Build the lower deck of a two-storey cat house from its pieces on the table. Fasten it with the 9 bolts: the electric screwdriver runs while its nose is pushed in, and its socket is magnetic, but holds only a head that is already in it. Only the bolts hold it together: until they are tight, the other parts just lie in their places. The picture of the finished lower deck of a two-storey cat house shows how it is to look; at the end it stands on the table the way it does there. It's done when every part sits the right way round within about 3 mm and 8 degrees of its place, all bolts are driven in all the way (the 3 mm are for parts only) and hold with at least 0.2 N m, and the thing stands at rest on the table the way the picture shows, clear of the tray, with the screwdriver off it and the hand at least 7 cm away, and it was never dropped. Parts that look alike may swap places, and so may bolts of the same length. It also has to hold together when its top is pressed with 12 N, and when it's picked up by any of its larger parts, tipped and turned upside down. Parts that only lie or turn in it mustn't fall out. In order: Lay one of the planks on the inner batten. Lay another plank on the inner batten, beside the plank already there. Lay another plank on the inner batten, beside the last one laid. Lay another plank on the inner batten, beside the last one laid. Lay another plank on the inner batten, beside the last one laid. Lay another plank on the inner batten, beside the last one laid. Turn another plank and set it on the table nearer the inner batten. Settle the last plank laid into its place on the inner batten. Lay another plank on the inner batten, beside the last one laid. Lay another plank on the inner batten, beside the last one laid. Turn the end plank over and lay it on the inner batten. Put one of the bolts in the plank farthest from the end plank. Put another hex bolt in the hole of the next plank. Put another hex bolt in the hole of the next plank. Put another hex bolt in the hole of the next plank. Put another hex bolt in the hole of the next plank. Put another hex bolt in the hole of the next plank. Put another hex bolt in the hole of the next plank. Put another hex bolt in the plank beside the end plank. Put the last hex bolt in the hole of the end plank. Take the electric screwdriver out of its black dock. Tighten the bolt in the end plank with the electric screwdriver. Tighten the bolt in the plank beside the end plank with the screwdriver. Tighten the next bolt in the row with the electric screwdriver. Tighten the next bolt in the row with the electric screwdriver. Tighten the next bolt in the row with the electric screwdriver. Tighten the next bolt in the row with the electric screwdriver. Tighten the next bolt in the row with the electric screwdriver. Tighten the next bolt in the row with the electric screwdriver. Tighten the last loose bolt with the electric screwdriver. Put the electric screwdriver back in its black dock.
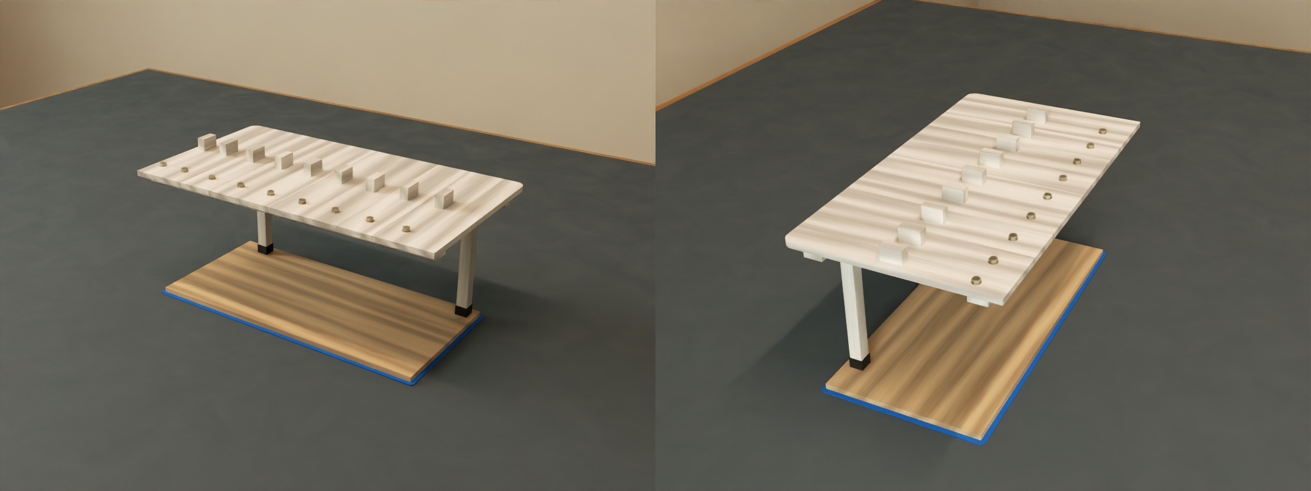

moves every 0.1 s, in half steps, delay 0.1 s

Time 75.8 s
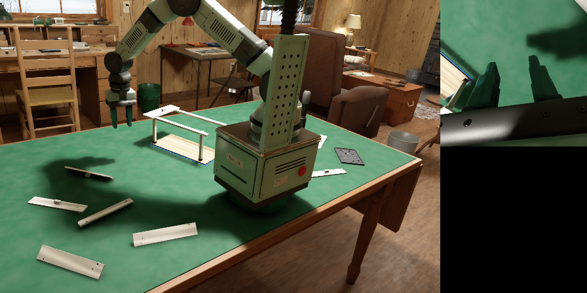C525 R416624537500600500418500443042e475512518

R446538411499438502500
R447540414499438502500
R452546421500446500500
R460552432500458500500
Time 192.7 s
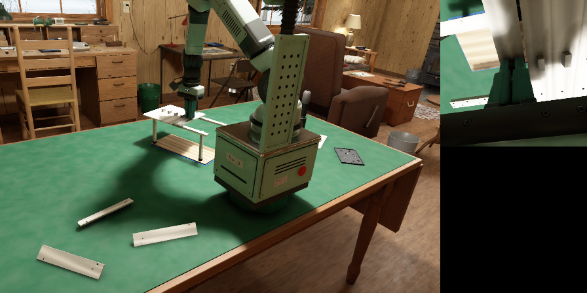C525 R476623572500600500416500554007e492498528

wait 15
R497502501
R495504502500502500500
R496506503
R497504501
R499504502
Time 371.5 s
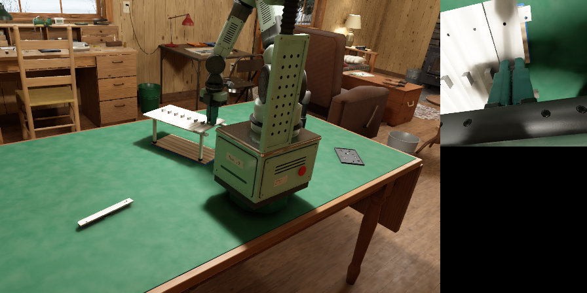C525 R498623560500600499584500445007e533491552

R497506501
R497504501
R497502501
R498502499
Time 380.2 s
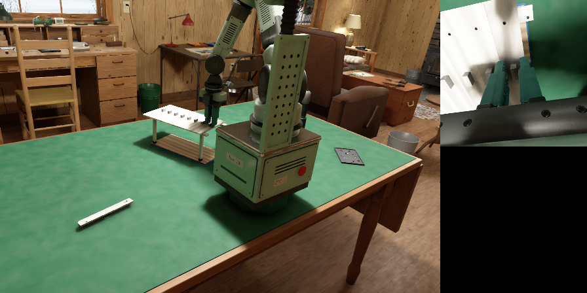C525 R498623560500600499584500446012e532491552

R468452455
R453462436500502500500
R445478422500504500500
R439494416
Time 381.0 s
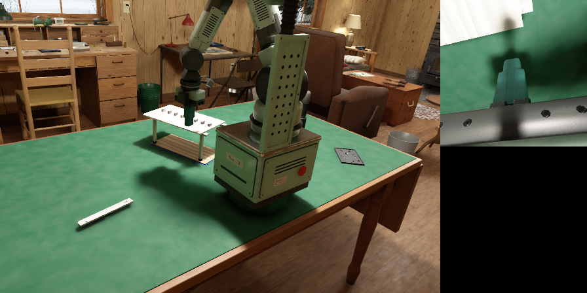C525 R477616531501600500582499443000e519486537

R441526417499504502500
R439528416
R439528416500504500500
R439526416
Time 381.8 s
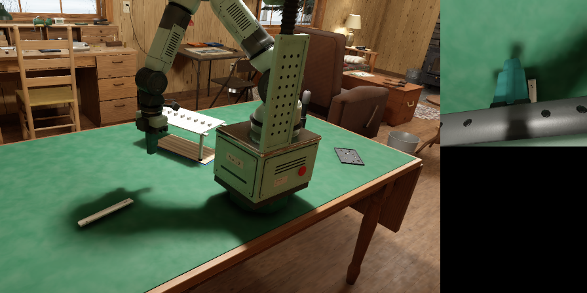C525 R451627494500600500579500439000e487498519

R439522416500504500500
R440524414
R441530417499502502500
R442538418499502502500
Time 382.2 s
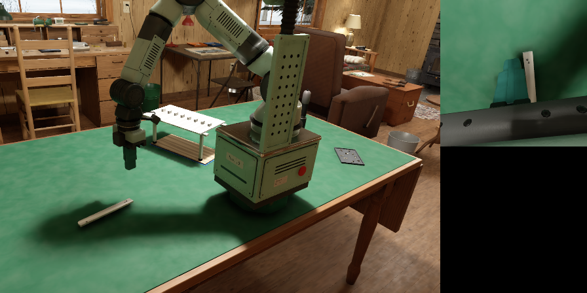C525 R438633476500600500578500437000e476507509

R446544427500504500500
R452550433
R462552445
R472548464
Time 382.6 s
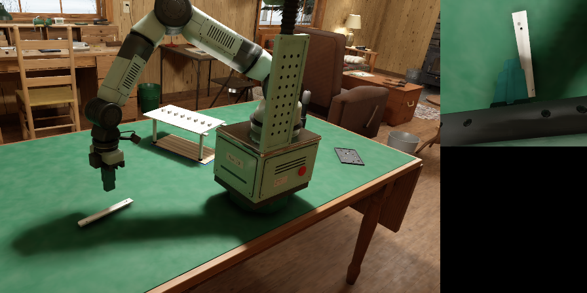C525 R427643460501600500576499436000e466521498

R483540481
R493530492
R499518497
R502510501
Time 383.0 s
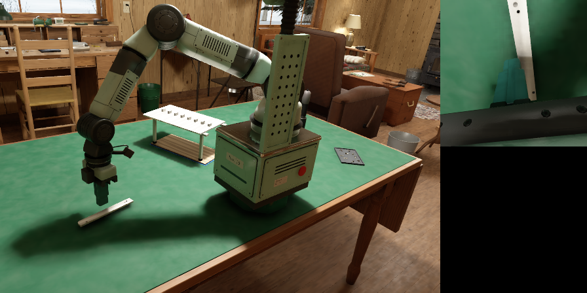C525 R424650456501600500577500436000e462530493

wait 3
R500500500
hold
hold
R500506500
R500512500
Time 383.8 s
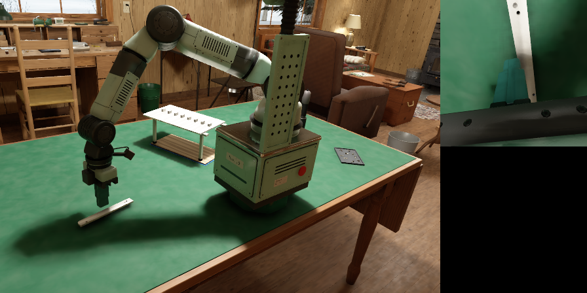C525 R424651456500600500577500436000e462531493

R500514500
R500514500
R500514500
R500514500
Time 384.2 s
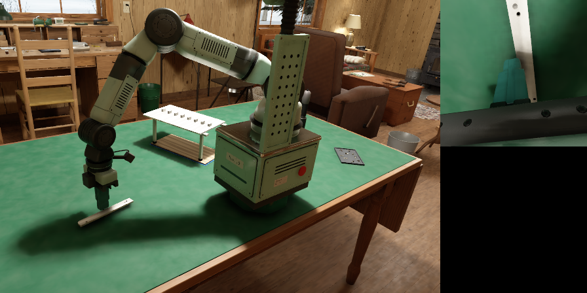C525 R424654456500600500577500436000e461533492

R501514498
R504516497
R506510497
R507502495498500499540
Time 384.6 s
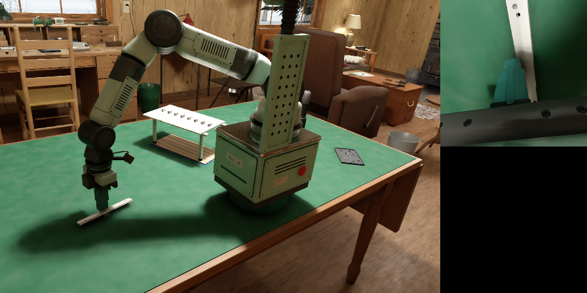C525 R423655457500600500576501436000e461533492

R507492495498500499540
R504484497500500500540
R498474499500500500540
R499470497500500500527
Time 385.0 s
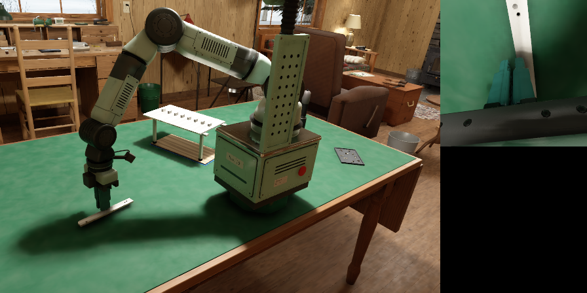C525 R424653456500600500576500436015e462531492

R500468500
R500470500
R500476500
R501484498
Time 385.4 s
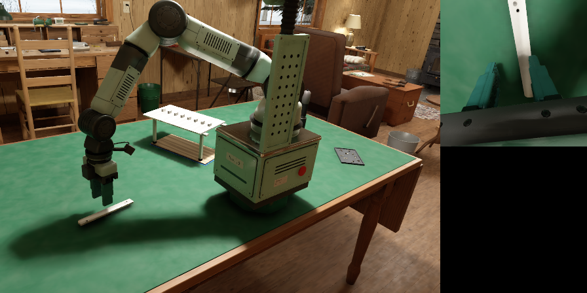C525 R424647456499600500576500436042e463527493

hold
R500498500
hold
hold
hold
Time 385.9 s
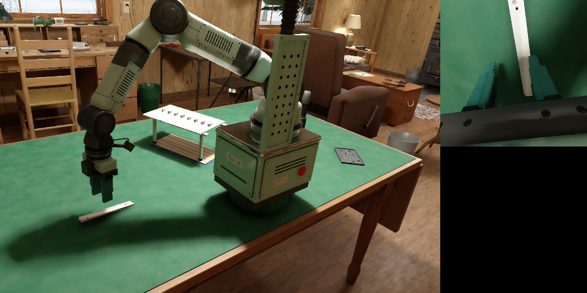C525 R424645456500600500576500436042e464525494

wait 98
R500502500500500500460
R500510500500500500460
R500518500500500500462
R502524501
R502526501
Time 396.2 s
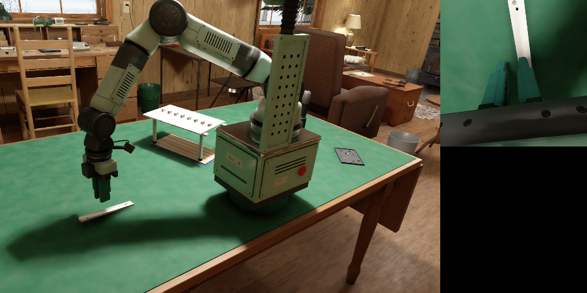C525 R424647456500600500576500436009e463527493

R500526500
R498522499
R500516500
R500510500
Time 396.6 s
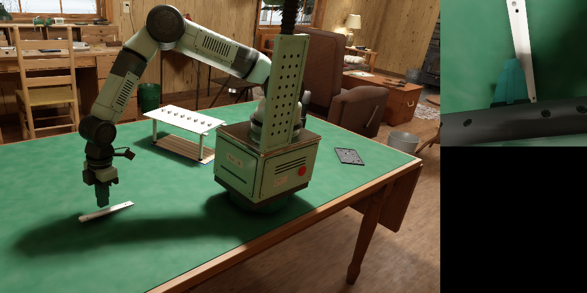C525 R424652456500600500577500436000e462531492

R500506500
hold
hold
hold
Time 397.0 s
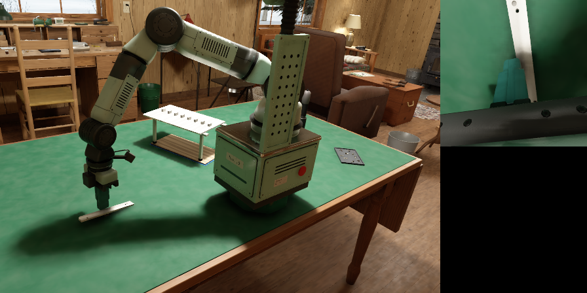C525 R424653456500600500576500436000e462532492

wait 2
R502502501
hold
R500504500
hold
R500504500
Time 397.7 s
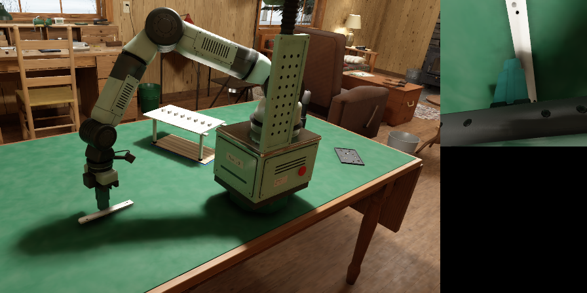C525 R424654456500600500576500436000e462532492

hold
R500502500
R500502500
R500504500
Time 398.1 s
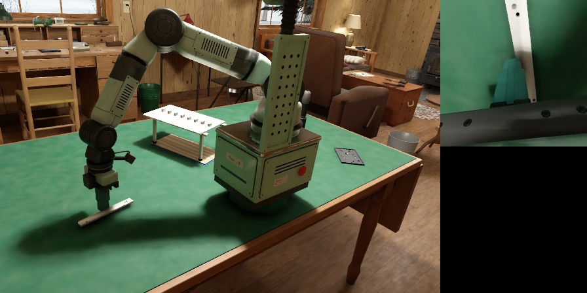C525 R424654456500600500576500436000e461532492

hold
R500500500
hold
hold
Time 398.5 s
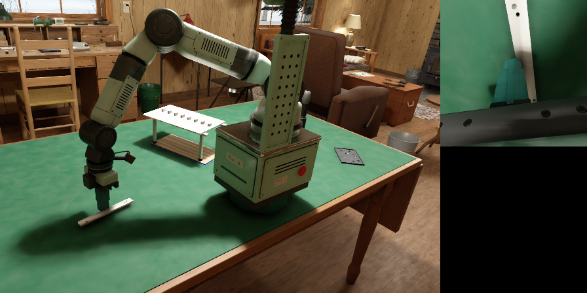C525 R424655456500600500576500436000e461532492

hold
hold
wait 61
R500504500
hold
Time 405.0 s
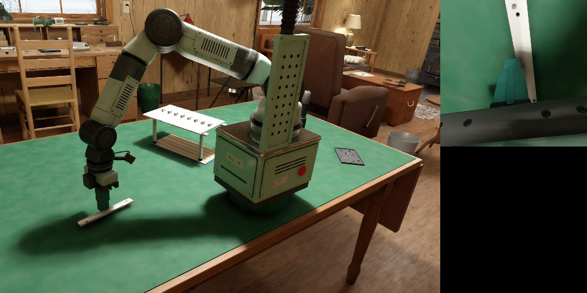C525 R424655456500600500576500436000e461532492

R499504502
R498504504
R498504504
R498504504
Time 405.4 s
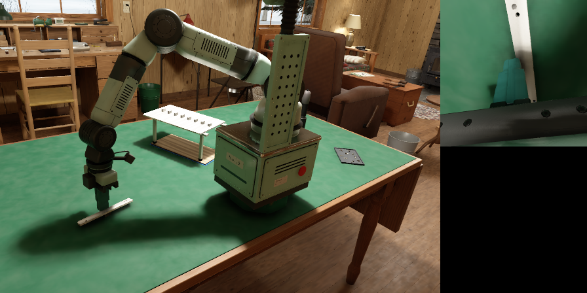C525 R424655457500600500576500436000e461533492

R498506504
R498506504
R496506503
R496504503
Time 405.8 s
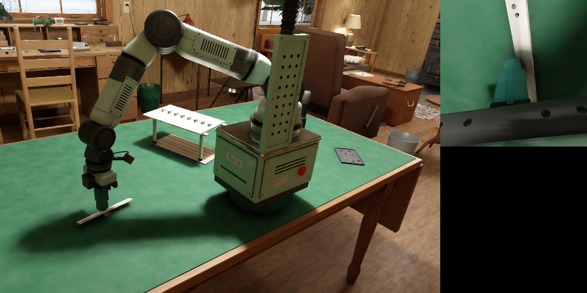C525 R423655457499600500576500436000e461533492

R495502504
R497502505
R494500506
R493496505
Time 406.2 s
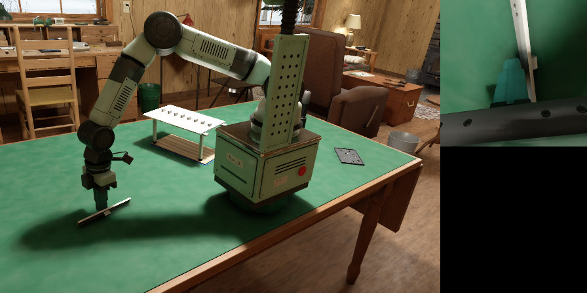C525 R422656458500600500576500436000e461534493

R494494503
R495490504
R496484503500500500540
R499476502500500500540
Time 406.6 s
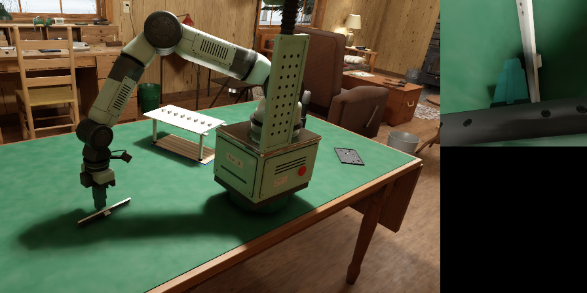C525 R421655459500600500576500436000e461534494

R505470503500500500540
R519470506500500500540
R536476509501500498527
R536482509
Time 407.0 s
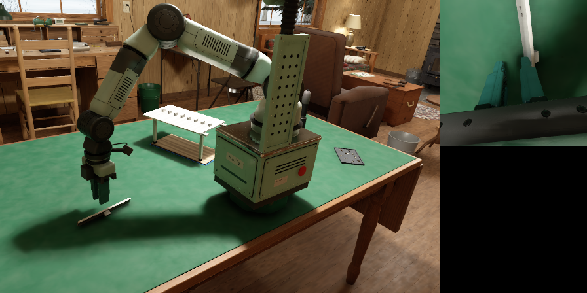C525 R423649460500600500576500436029e463529495

R527488506
R516494504
hold
hold
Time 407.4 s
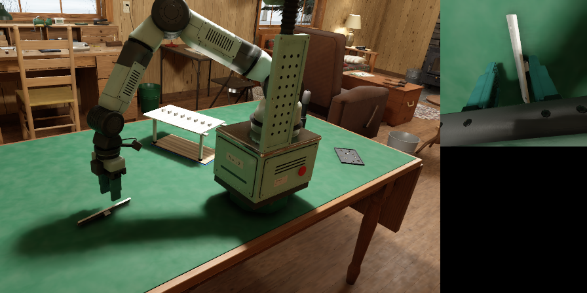C525 R428646461500600500577500436042e465523496

hold
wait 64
R500502500500500500495
R504510497
R507522495
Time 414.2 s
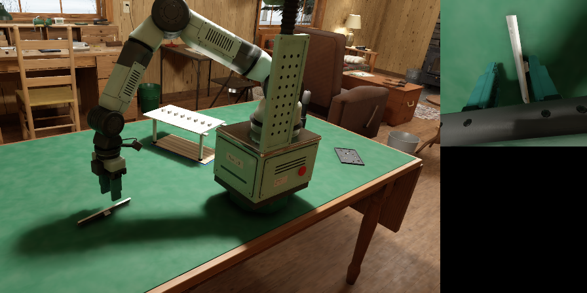C525 R429647461500600500576500436041e465523496

R507534495500500500495
R507542499
R504536500
R502524501
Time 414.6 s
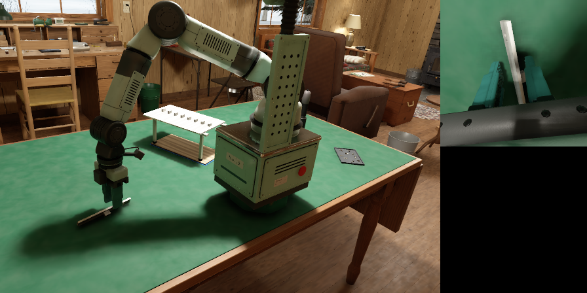C525 R430654461501600500577500436032e463527493

R500510500
R500504500
hold
R500500500500502500495
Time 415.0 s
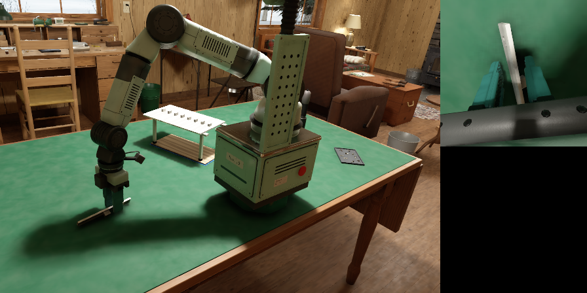C525 R430656461500600500577500436032e462530492

hold
R500498500500500500495
hold
R500500500500500500495
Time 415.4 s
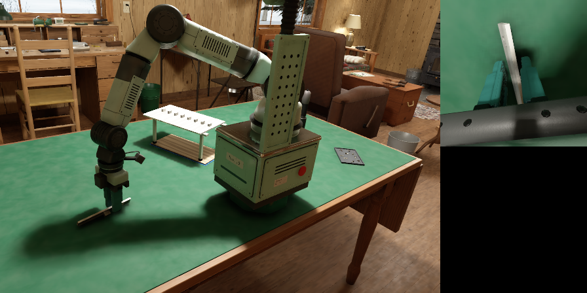C525 R430656461500600500576500435023e462530492

hold
R500500500500500500495
hold
R500500500500500500496
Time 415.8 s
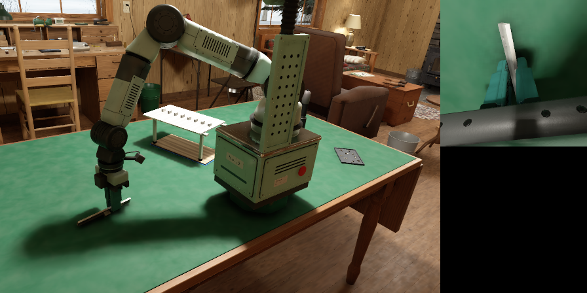C525 R430656461500600500576500435013e462530492

hold
R500500500500500500497
hold
hold
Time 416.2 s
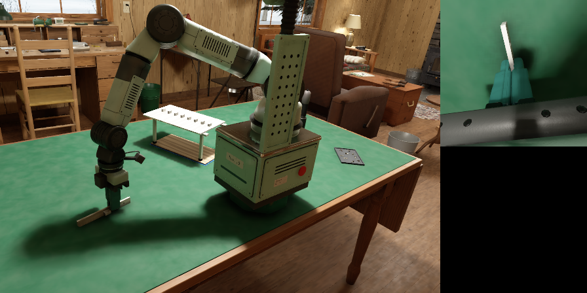C525 R430656461500600500576500435005e462530492

R500498500
R500496500500500500497
R500494500
R500494500
